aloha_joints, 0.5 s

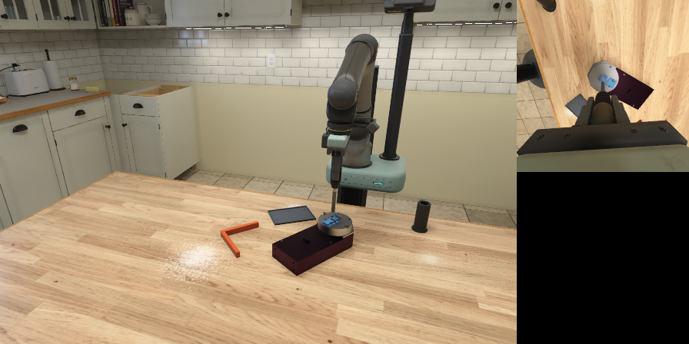R joints -4 27 -7 84 3 69 87, 597 -7 226, 0 0 -100, 100 0 0, 30. Torso joints 431. Base. Camera 1518 95 608, -87 -32 -38, -34 94 -2
[-0.076, 0.475, -0.125, 1.462, 0.055, 1.205, 1.514, 0.28, 0.431, 0.000, 0.000, 0.000]

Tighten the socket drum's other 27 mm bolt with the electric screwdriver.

[-0.028, 0.430, -0.141, 1.563, 0.057, 1.154, 1.445, 0.00, 0.431, 0.000, 0.000, 0.000]
